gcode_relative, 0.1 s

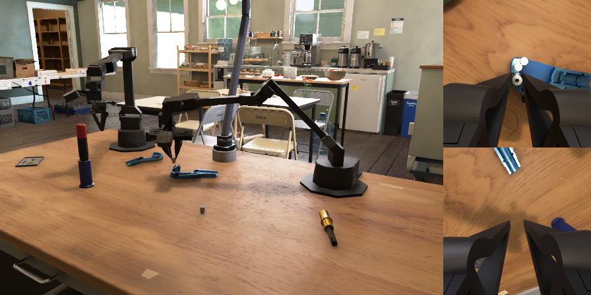R 367 -307 165, 0 0 -100, 53 85 0, 19. L 266 -50 69, -23 -12 -97, -45 89 0, 13. Camera 1244 776 450, -81 -52 -26, -54 84 0

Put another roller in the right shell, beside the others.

T1 G91 G1 X0.0 Y0.0 Z0.0 A0.0 B0.0 C0.0 S18.4
T2 G91 G1 X0.0 Y-0.2 Z-2.4 A0.0 B0.0 C0.0 S3.1
